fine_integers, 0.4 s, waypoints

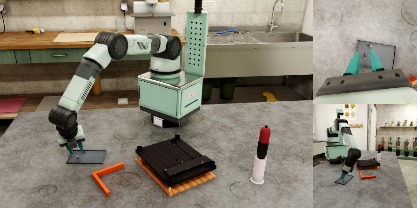R 531 -77 51, -37 -32 -87, -82 56 14, 32. Camera 1141 840 712, -71 -58 -40, -63 78 0
53132,-7696,5060,12715,-23137,1396,3199

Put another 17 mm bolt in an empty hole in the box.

53328,-7123,4269,10879,-19875,5210,3199
